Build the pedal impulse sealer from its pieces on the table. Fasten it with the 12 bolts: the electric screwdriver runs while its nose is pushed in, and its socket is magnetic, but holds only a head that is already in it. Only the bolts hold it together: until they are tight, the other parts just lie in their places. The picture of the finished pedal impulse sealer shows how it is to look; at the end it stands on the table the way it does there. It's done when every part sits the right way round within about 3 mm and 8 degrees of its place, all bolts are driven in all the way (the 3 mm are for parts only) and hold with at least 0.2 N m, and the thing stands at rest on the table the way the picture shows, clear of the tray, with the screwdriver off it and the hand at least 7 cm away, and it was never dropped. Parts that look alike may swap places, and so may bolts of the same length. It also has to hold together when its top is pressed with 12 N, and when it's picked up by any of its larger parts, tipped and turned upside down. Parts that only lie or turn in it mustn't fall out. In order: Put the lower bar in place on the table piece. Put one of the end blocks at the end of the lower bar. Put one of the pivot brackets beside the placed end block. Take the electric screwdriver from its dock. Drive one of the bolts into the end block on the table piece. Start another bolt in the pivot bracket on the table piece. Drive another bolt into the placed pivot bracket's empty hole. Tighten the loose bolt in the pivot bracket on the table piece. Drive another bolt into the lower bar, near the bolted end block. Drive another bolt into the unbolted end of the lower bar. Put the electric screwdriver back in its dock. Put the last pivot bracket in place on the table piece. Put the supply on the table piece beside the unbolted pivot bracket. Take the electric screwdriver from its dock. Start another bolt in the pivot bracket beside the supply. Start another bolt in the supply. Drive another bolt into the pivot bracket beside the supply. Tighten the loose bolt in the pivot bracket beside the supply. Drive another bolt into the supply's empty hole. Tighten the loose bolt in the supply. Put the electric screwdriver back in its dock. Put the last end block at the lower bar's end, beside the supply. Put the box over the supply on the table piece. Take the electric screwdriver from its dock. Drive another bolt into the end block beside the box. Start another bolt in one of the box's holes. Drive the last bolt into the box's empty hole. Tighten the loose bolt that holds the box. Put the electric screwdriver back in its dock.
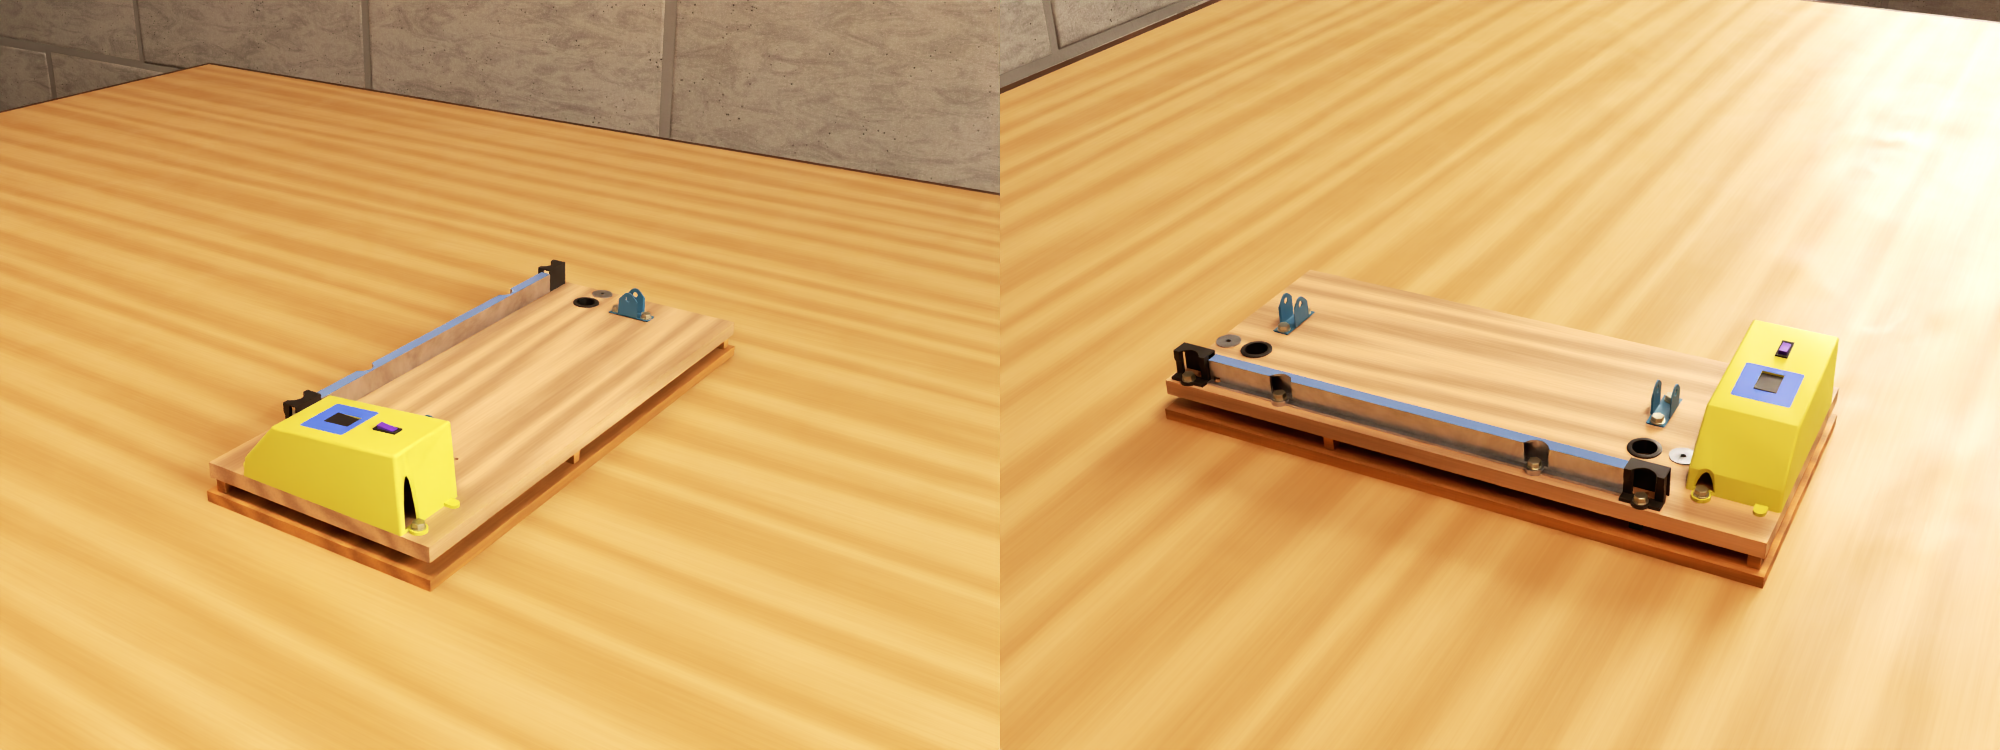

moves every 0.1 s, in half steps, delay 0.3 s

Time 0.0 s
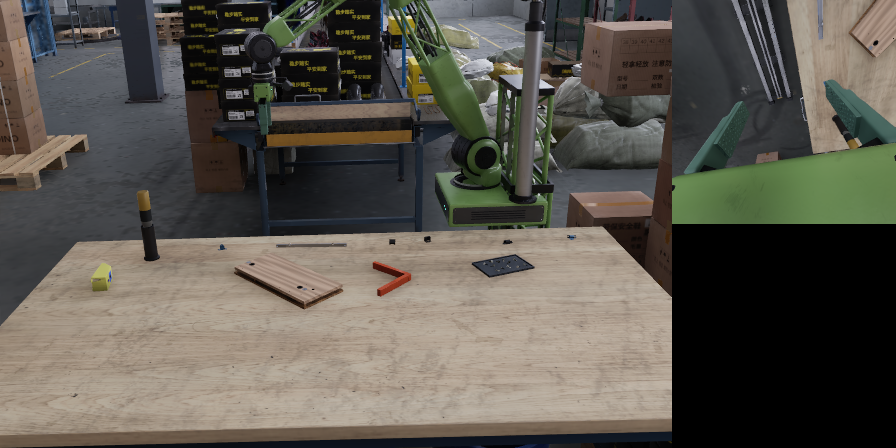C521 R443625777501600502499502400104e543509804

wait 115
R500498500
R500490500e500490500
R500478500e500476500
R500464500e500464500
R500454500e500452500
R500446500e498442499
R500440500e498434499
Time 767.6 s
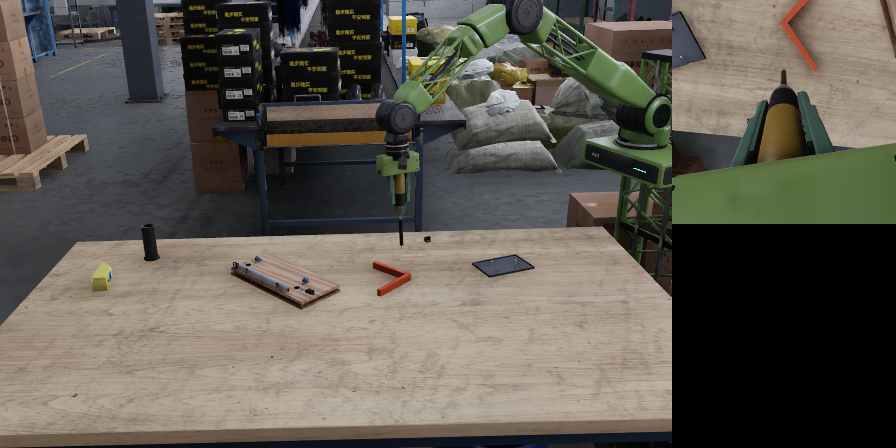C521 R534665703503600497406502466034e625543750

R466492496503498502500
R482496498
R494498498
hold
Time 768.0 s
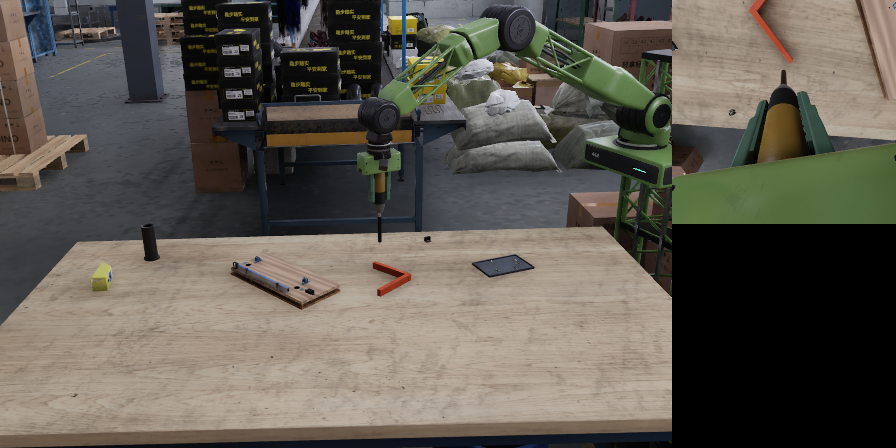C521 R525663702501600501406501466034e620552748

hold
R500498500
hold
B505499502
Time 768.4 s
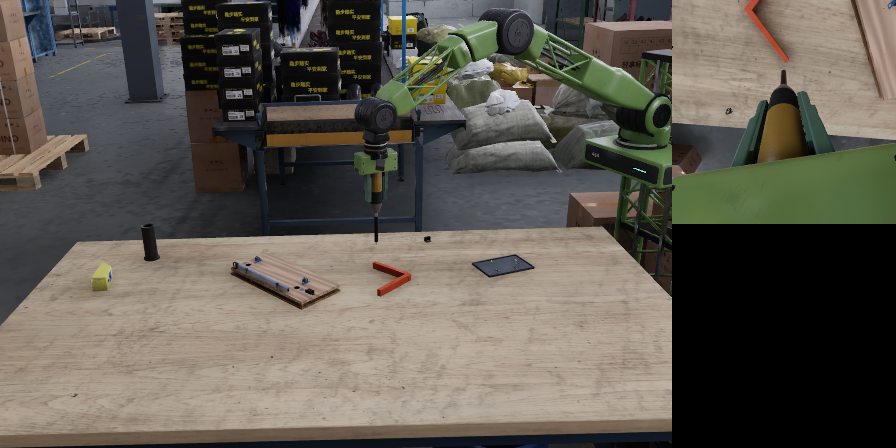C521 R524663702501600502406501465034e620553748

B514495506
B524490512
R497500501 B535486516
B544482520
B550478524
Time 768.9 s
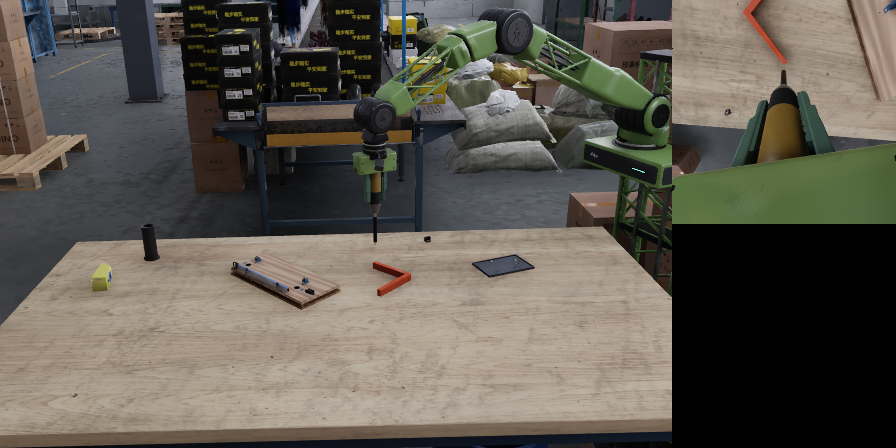C521 R522663699501600502407501464034e615553745

B554475526
B557473527
B557471528
B555471527
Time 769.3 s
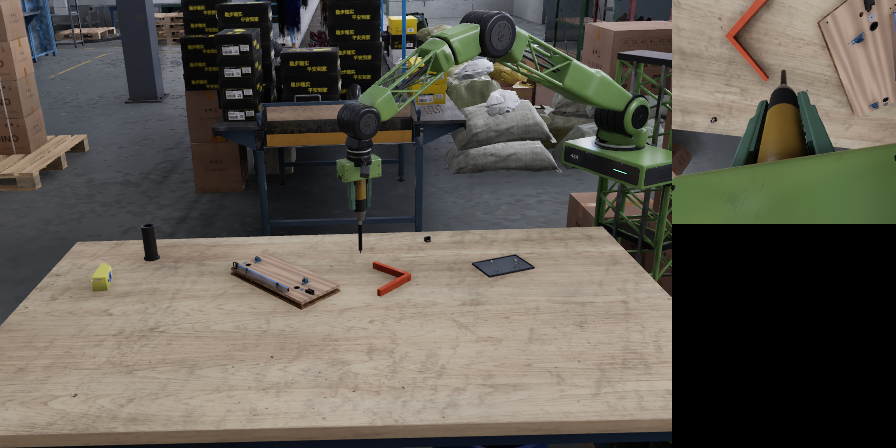C521 R509663683501600502409501458034e598553735

B551472525
B545474523
B538477520
B529481515
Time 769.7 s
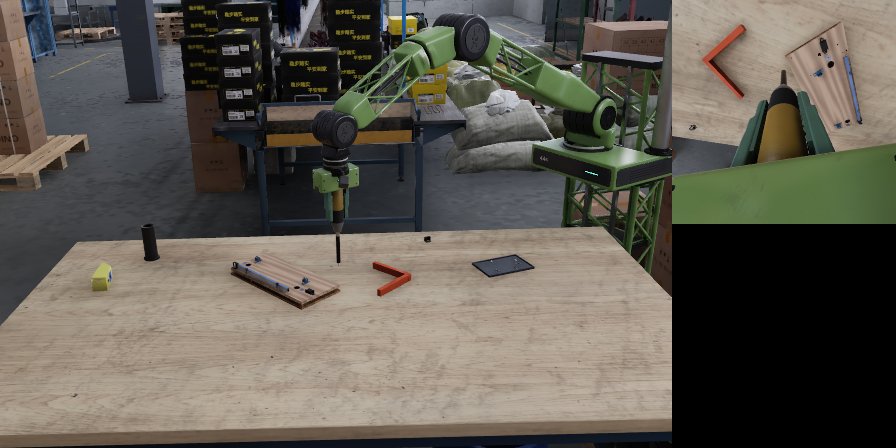C521 R493663664500600502413501451034e578553724

R502496501 B519487510
B509494505
hold
hold
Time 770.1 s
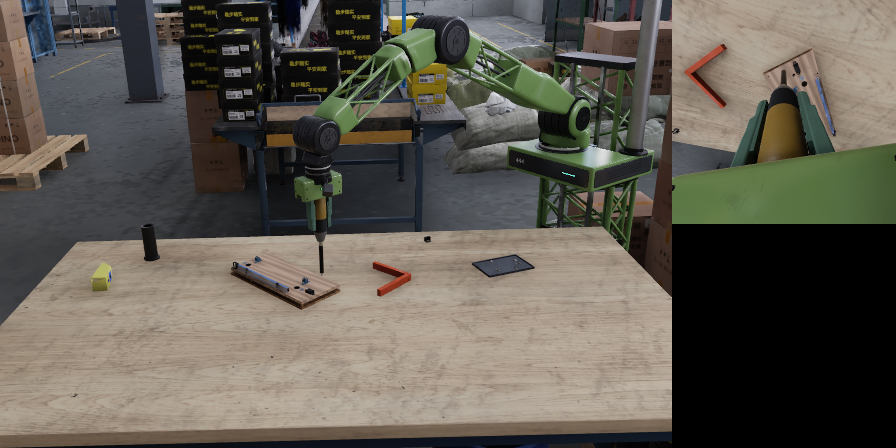C521 R483663651500600502416501446034e567553717

hold
hold
hold
hold
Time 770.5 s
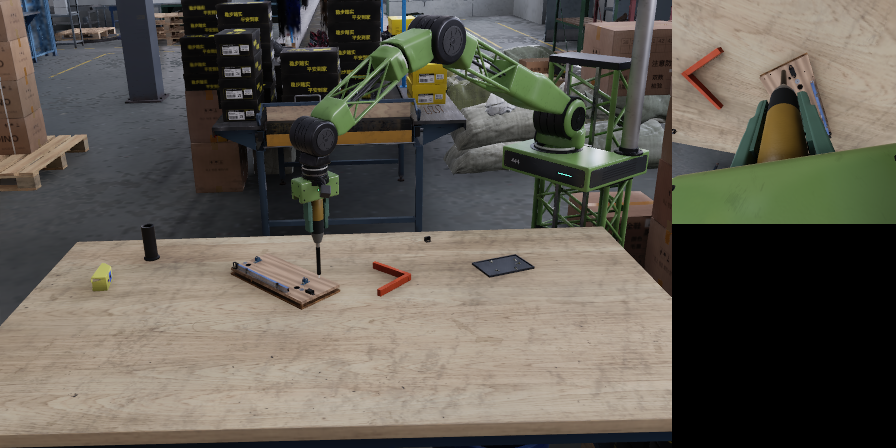C521 R484663651500600502416501445034e567553717

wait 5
R499504502
R495516504
R494526505
R494526505500502500500
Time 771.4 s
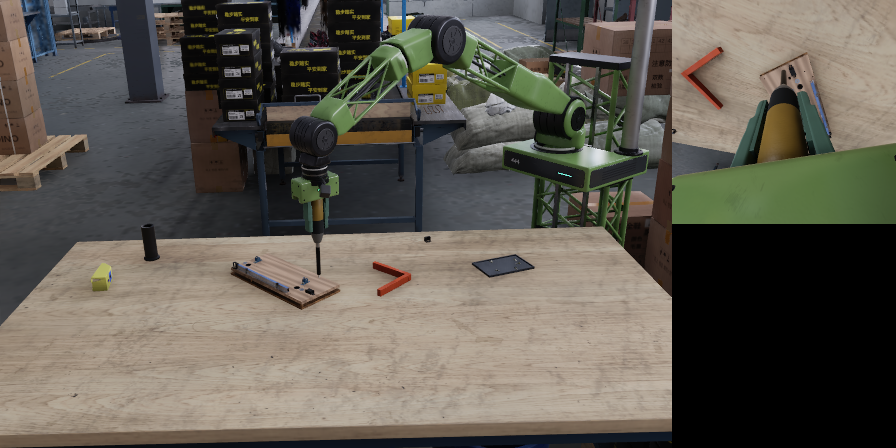C521 R483664651500600502416501445034e566553717

R497516505
R499506502
hold
R500498500
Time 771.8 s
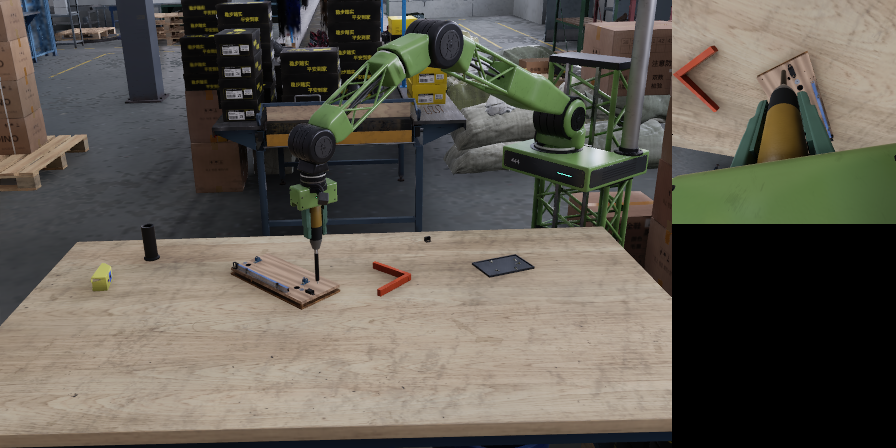C521 R482669652500600502416501446034e565556717

hold
hold
hold
hold
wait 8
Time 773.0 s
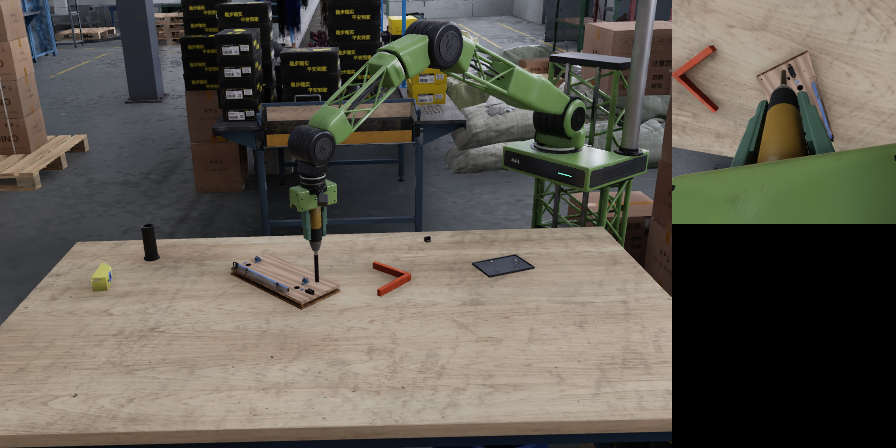C521 R482669652500600502416501446034e565556717

hold
hold
hold
hold
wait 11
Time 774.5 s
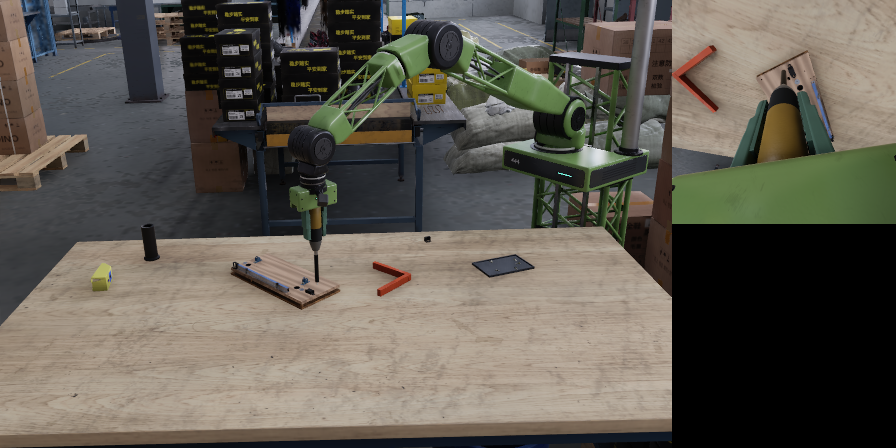C521 R482669652500600502416501446034e565556717

hold
hold
hold
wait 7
R499500497
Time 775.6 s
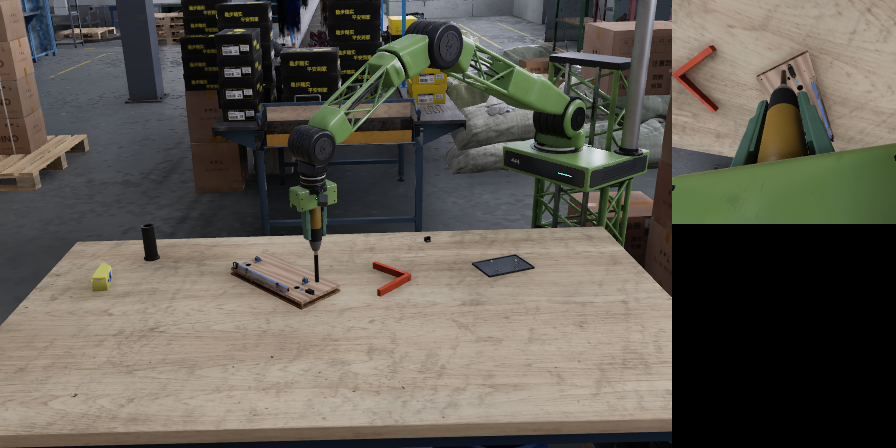C521 R482669652500600502416501446034e565556717

R498504496
R496508492
R492512490
R491512489
R491512492
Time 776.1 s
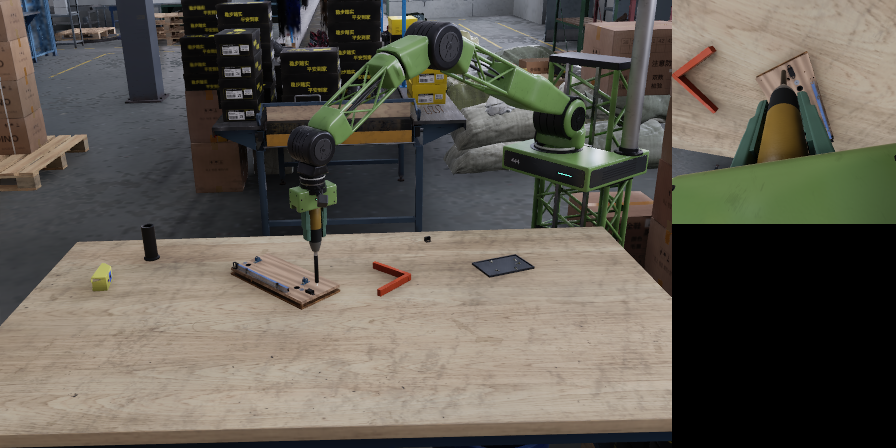C521 R482670651500600502416501446034e564558716

R492510497
R493506500
R496502502
hold
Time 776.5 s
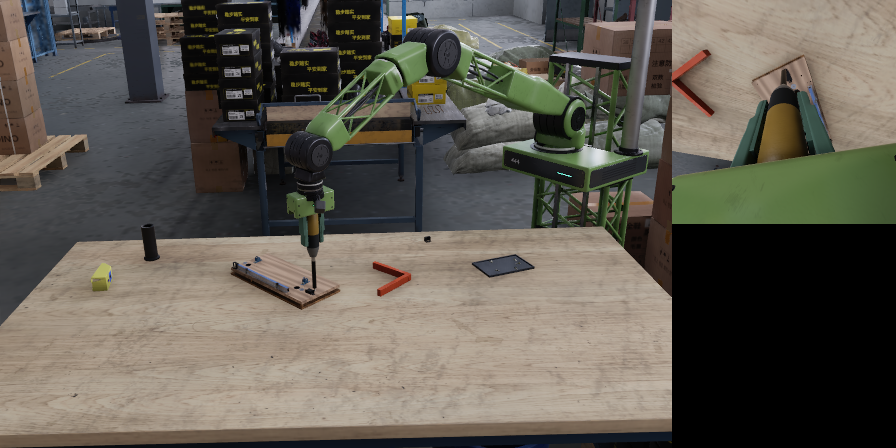C521 R480673649500600502416501446034e563562715

hold
hold
hold
hold
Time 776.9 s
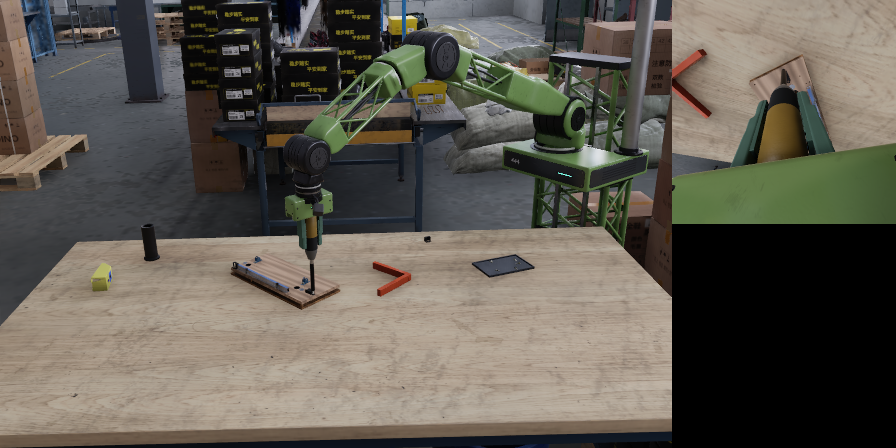C521 R479674650500600502416501446034e562563715

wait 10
R499498502
hold
R500500500
R500502500
R500502500
R500502500
hold
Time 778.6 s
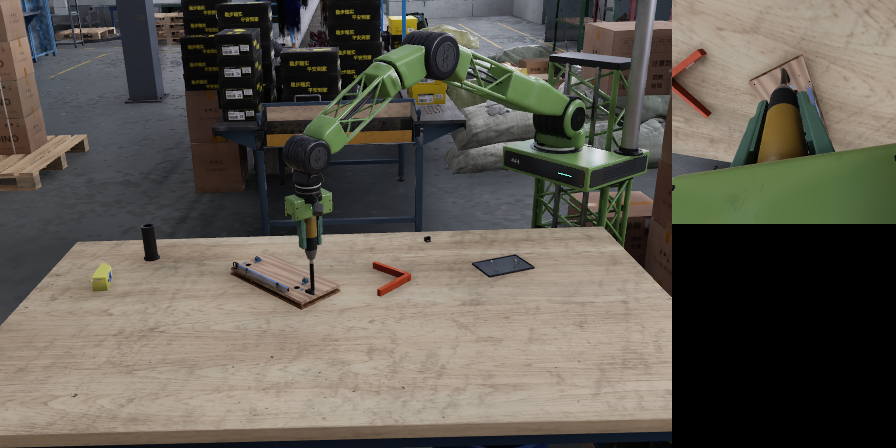C521 R479674650500600502416501446034e562563715

R502500501
R502500501
R500502500
hold
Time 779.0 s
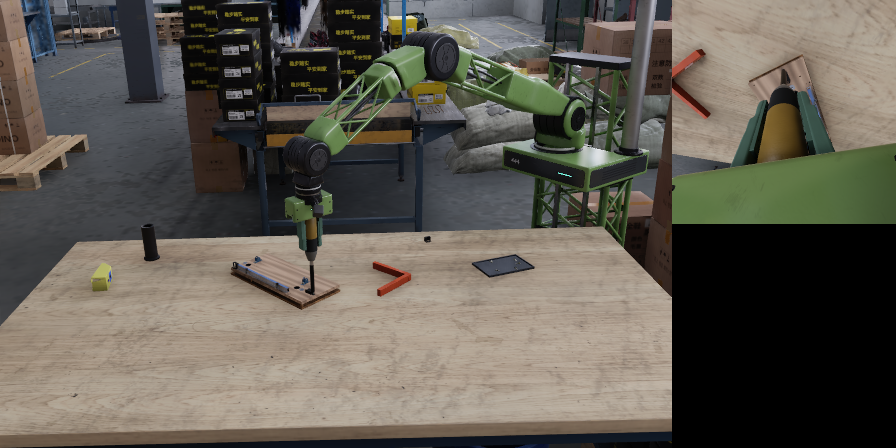C521 R479675650500600502416501446034e562563715

R500502500
hold
R500502500
R502504501
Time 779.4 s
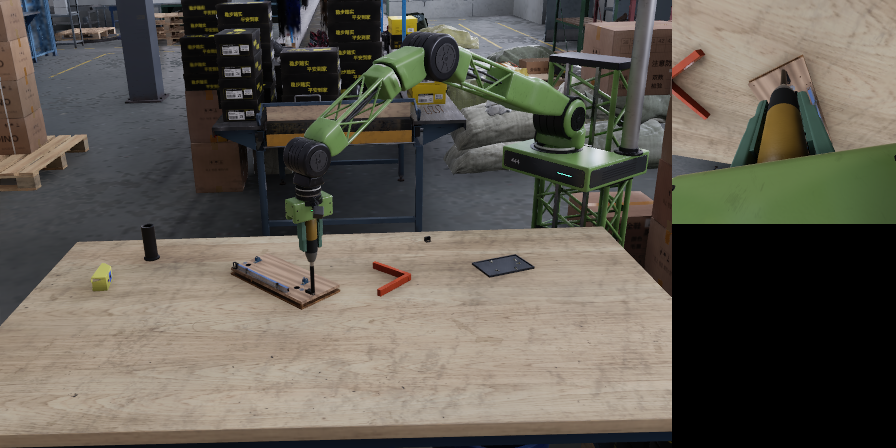C521 R479676650500600502416501446034e562564715

R502506501
R500506500
R500498500500500500500
R500498500500500500500
hold
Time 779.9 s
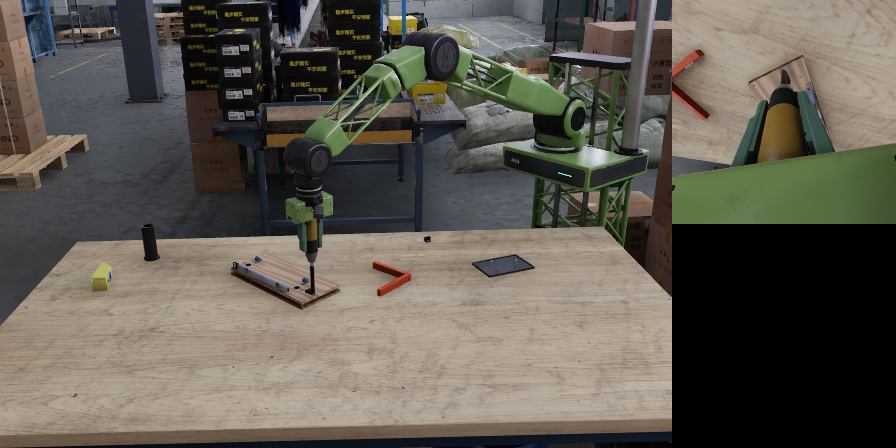C521 R479676650500600502416501446034e562564715

hold
hold
hold
hold
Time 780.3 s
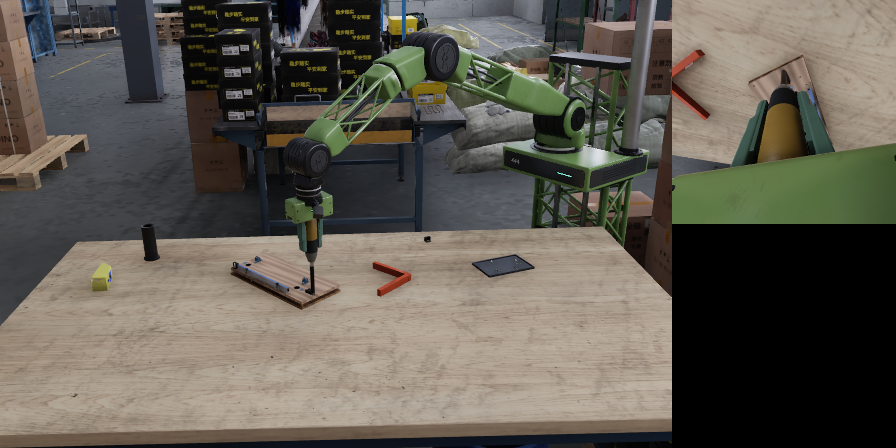C521 R479676650500600501416501446034e562564715

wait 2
R498502499
R498502496
R499502497
R503502499500500500500
R503502502
R503502502
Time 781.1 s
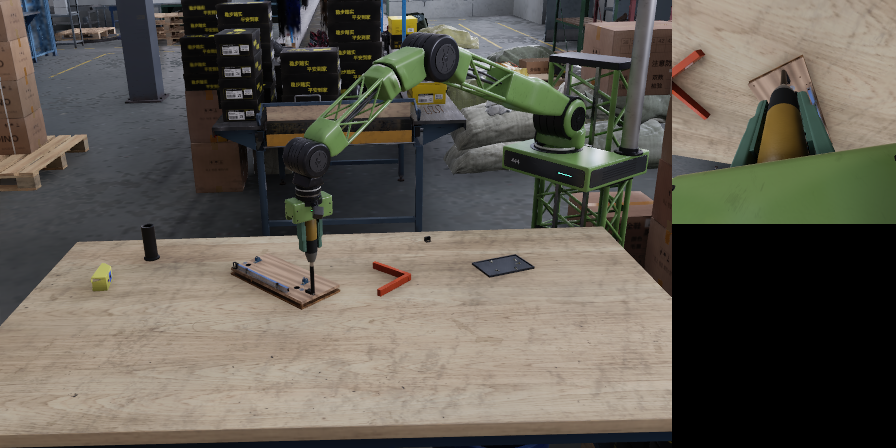C521 R479676649501600502416502446034e562565714

R501500503
R498500503
hold
R497500501
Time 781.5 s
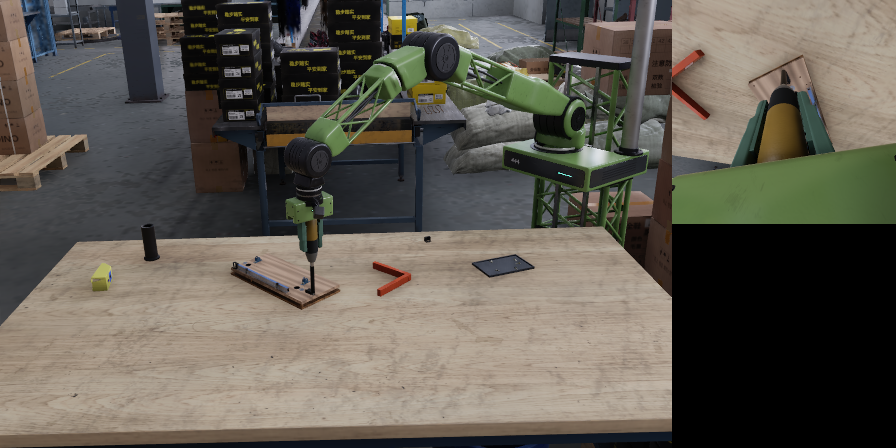C521 R479676650500600501416500446034e562563715

R499500497
hold
R503502499
R503502499
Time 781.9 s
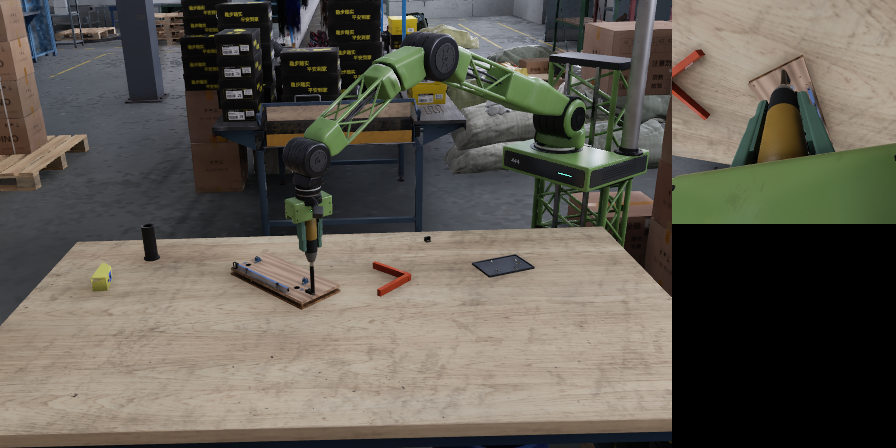C521 R479676650501600502416502446034e562565715

R503502499
R503500502
R501500503
R499502502
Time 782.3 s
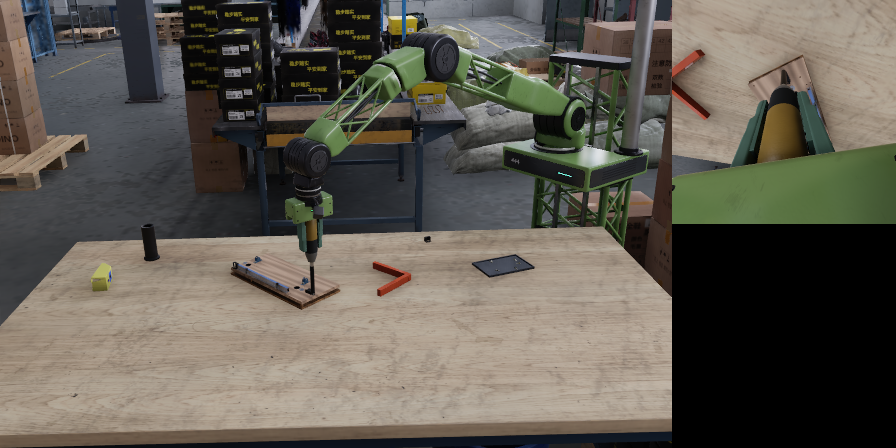C521 R479676649500600502416501446034e562564714

hold
R500504500
hold
R500506500
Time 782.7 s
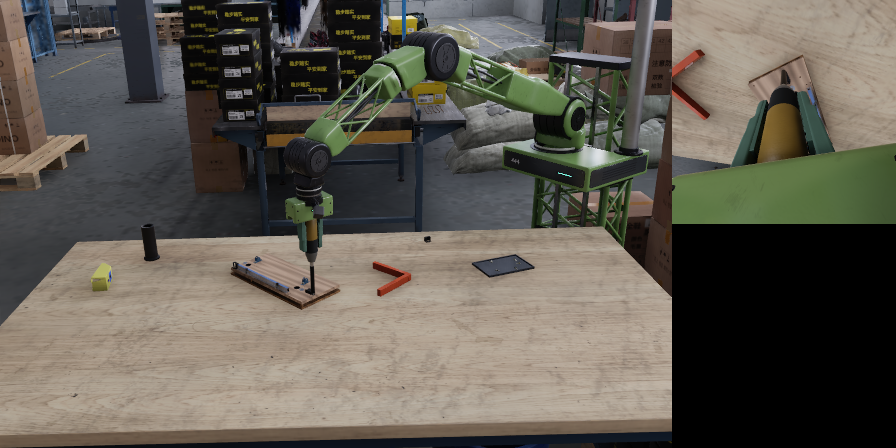C521 R479676650500600501416501446034e562564715

R500508500
R500508500
R500508500
hold
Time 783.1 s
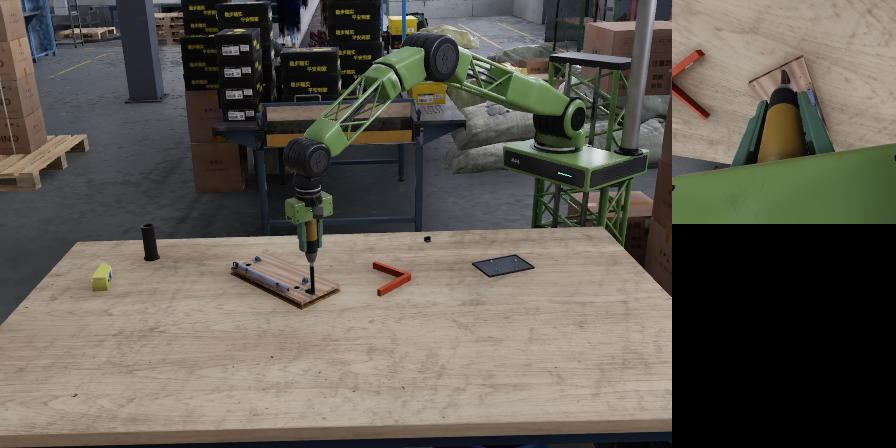C521 R479676650500600502416501446034e562564715

R500508500
hold
hold
hold
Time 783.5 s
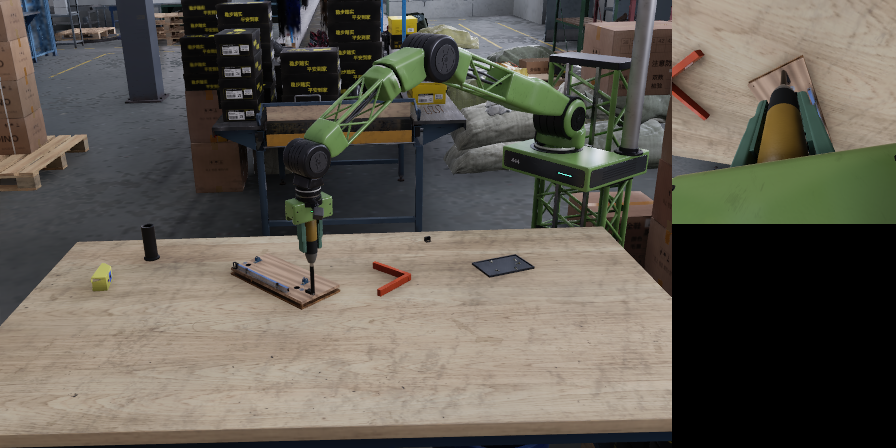C521 R479676650500600502416501446034e562565715

hold
hold
hold
hold
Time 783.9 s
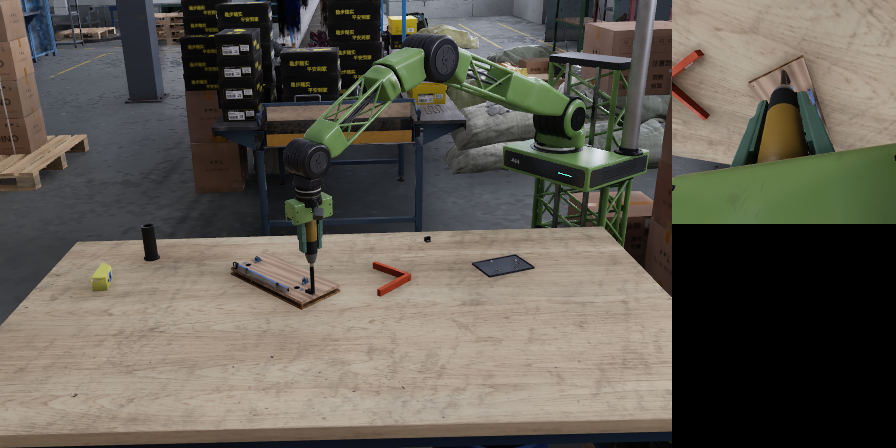C521 R479677650500600502416501446034e562565715

hold
R500502500
R500500500
R500500500
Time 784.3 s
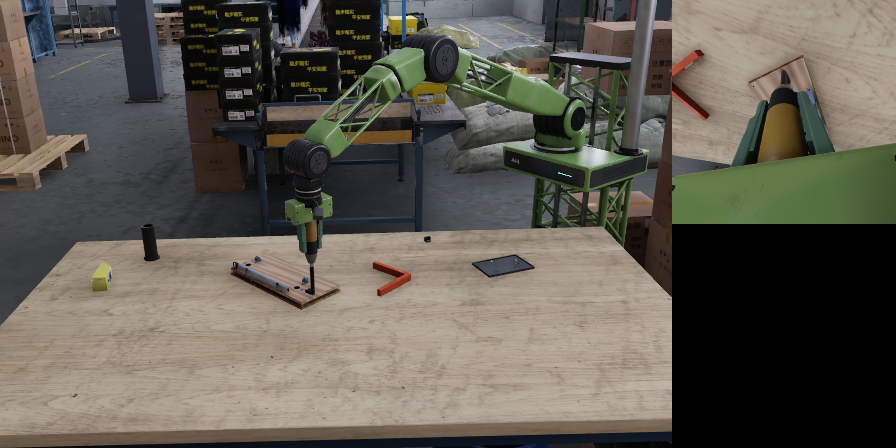C521 R479677650500600502416501446034e562565715

R500500500
hold
hold
hold
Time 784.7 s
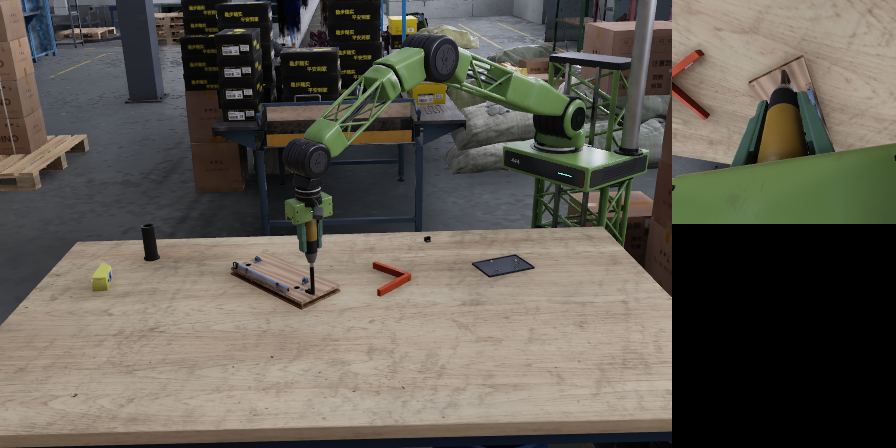C521 R479676650501600502416501446034e562565715

hold
hold
hold
hold
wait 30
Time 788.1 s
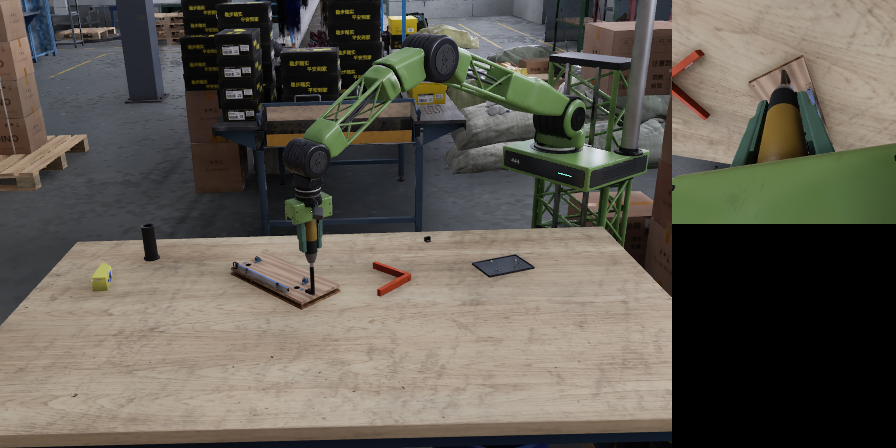C521 R479676650501600502416502446034e562565715

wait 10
R501500498502500501500
R502498497505500503500
R506498495505500506500
R507500493507500507500
R510500492510500510500
R511500488512500511500
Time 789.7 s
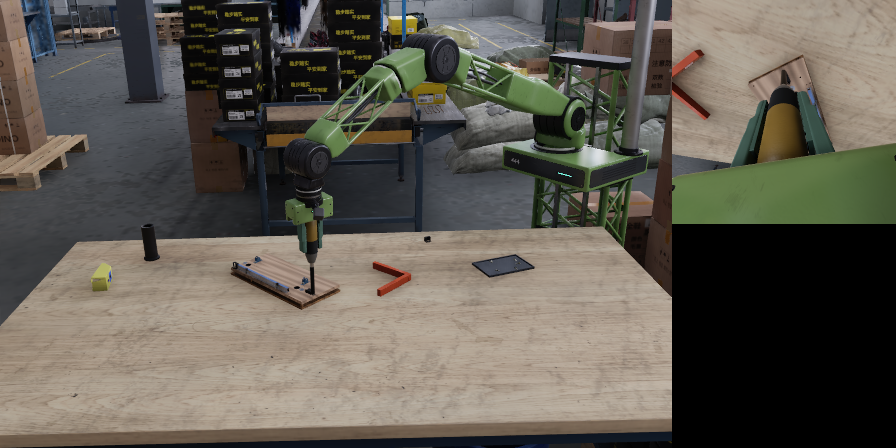C521 R480676649498600505416501446034e563564713

R511500488512500511500
R511500488512500511500
R510500490510500510500
R508500488509500508500
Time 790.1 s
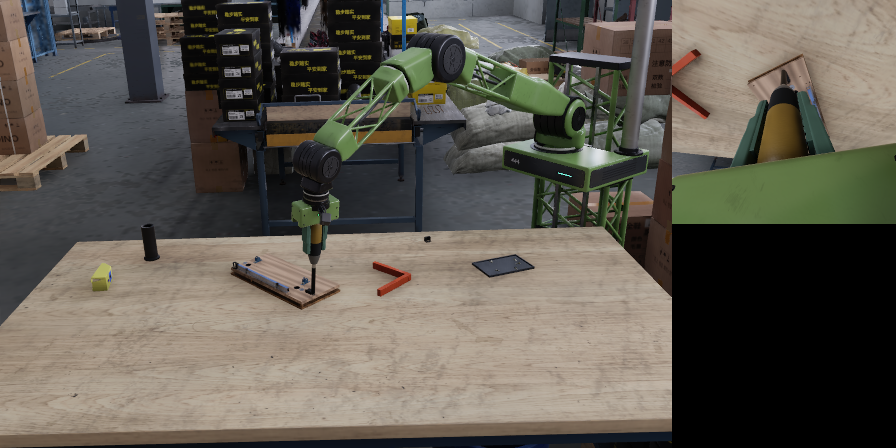C521 R482676647491599512416499446034e567565708

R508500488507500507500
R510500490506498509500
R508500491506498509500
R508500491507500507500
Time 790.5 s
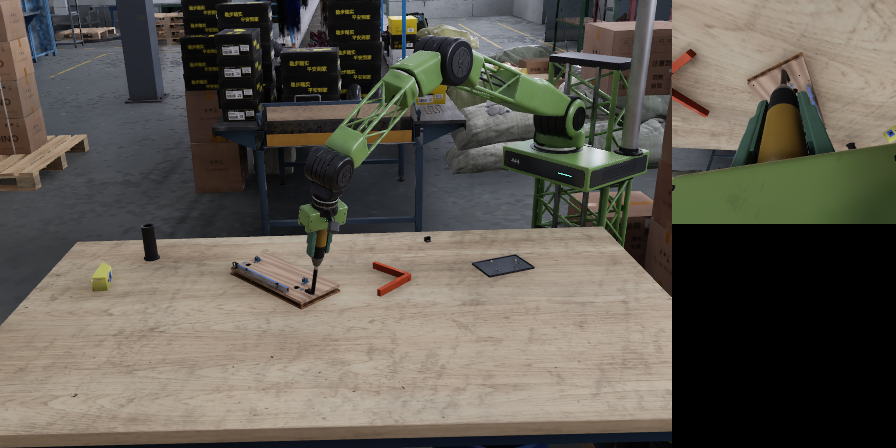C521 R483677645484597520416498446034e571566704

R508500491507500507500
R508498491505500506500
R508498491505500503500
R507498493505500503500
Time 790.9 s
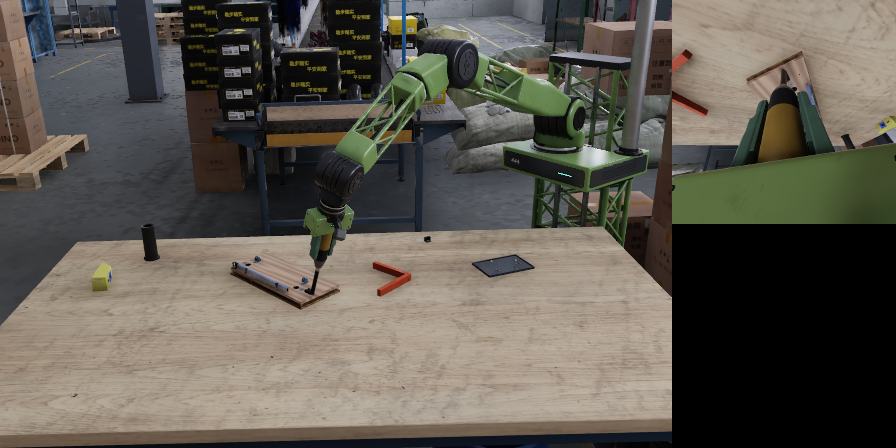C521 R485677643477594526416495446034e574567700

R506496495
R503492495
R502486497
R504484498498500499500
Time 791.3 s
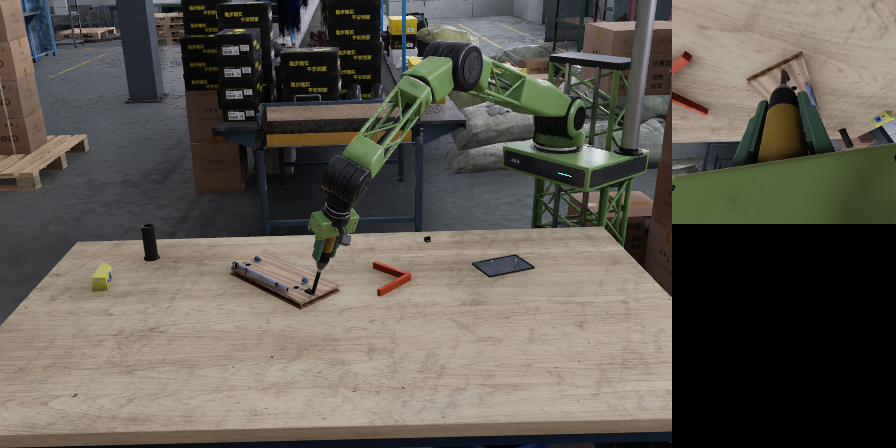C521 R487677641474592530416494445034e576568698

R508476503
R517472511497500498500
R539480524493500495500
R560488536491498492500
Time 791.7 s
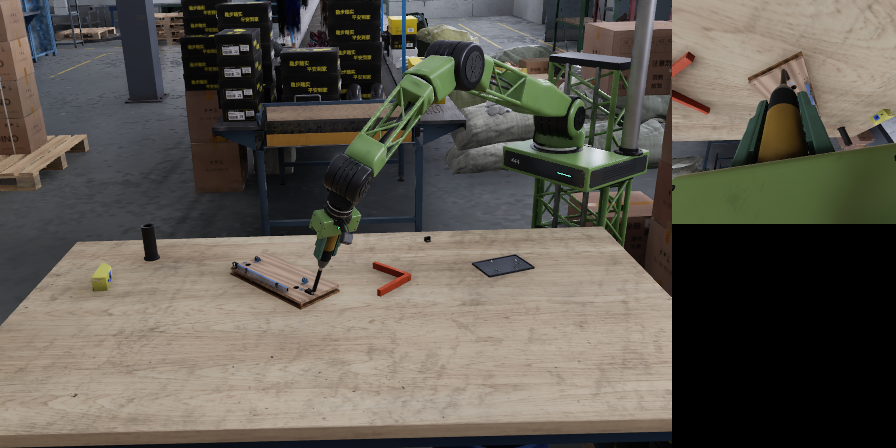C521 R488674641474592529416494445034e577565698

R576496542486498488500
R583502545482498483500
R587504550479496481500
R587504550477496480500
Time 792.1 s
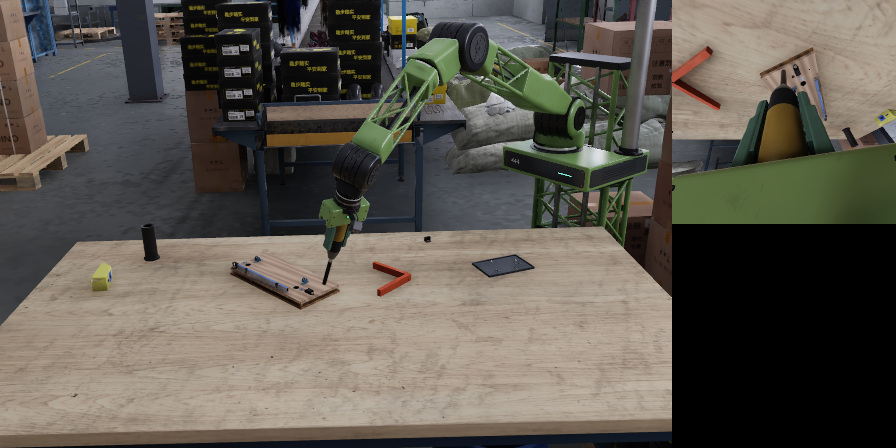C521 R497671646478595524417495445034e581549704

R587502550477498480500
R585500549477498480500
R585502546477496480500
R583504545477496480500
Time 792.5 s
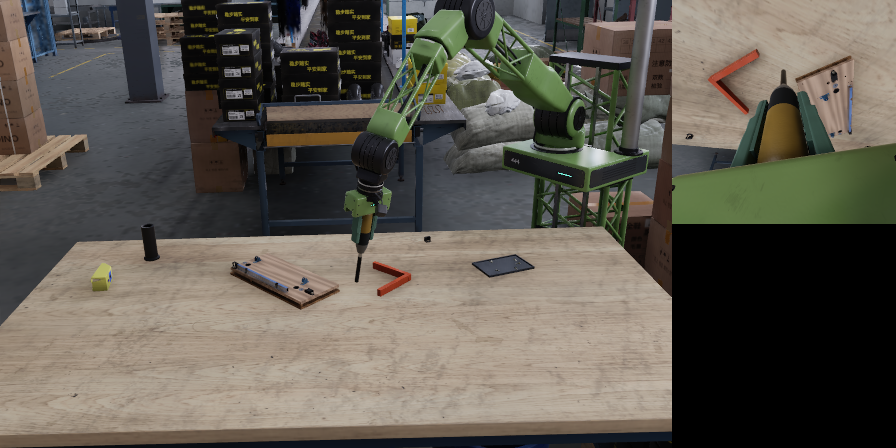C521 R517673657491599508418497443034e586532715

R585504546479496478500
R583502549477496480500
R581504548477496480500
R581506548477496480500
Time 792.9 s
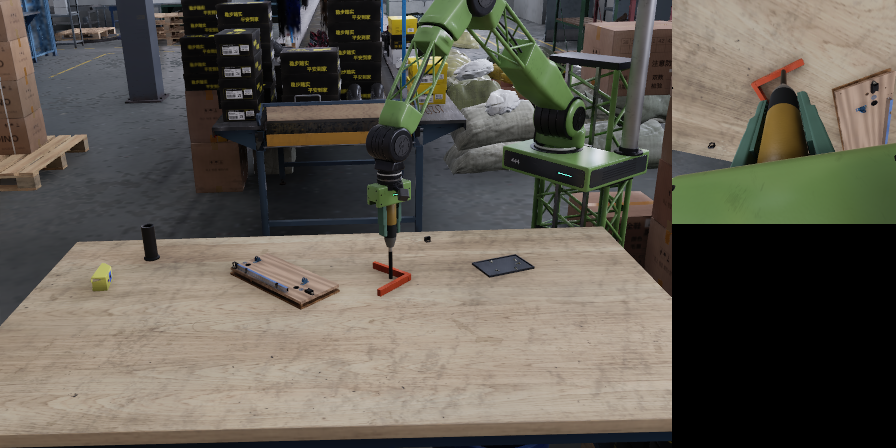C521 R536674667505599491419499441034e588521725

R582504546477496480500
R587502547477496480500
R587504547476496479500
R585504549476496479500
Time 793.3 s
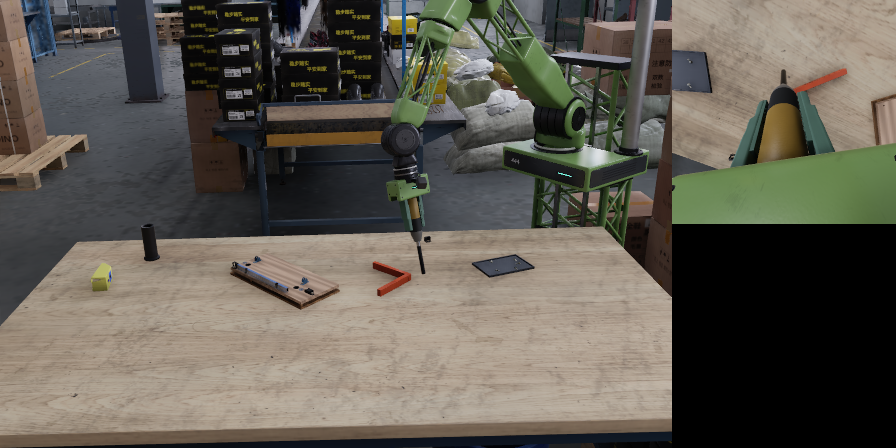C521 R556676679521594473421500439034e588515733

R584502550477496480500
R585500549477496480500
R581502545479496481500
R571504541481496485500
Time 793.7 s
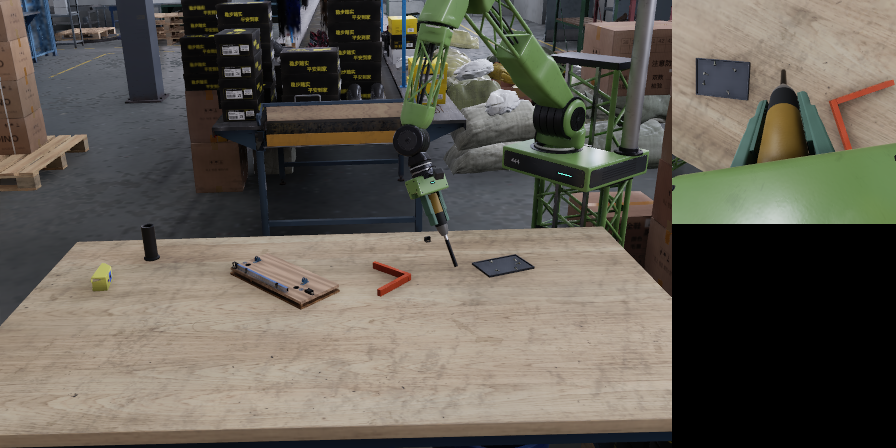C521 R573676688534585460422501437034e584513739

R562504537486496488500
R552504530491498492500
R539502521495498494500
R526500515
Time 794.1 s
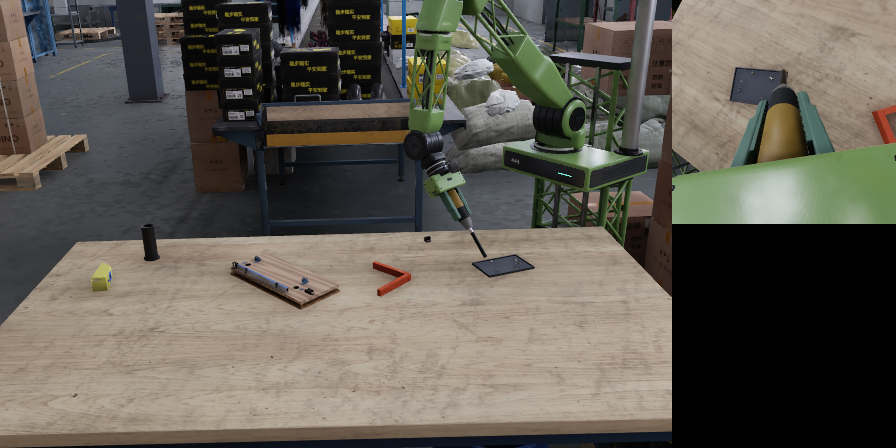C521 R592677699545573449424501435034e579516742

R514500507497500498500
R506500502498500499500
hold
hold
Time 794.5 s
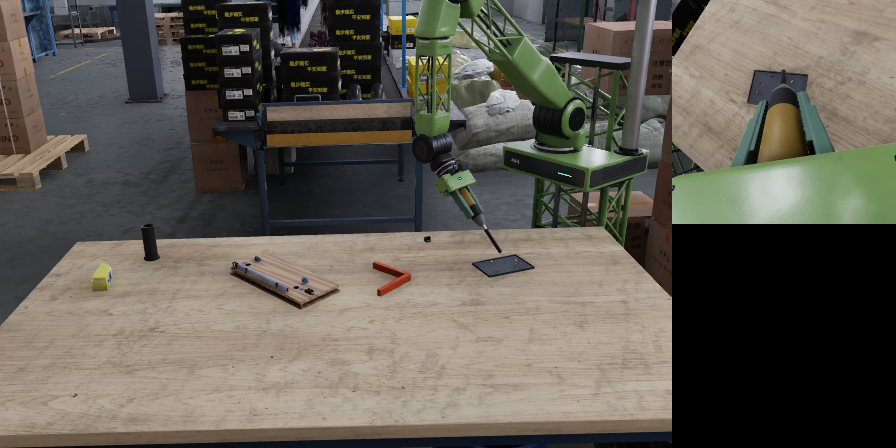C521 R598677702547570447425501434034e578517743

hold
hold
hold
B494504494
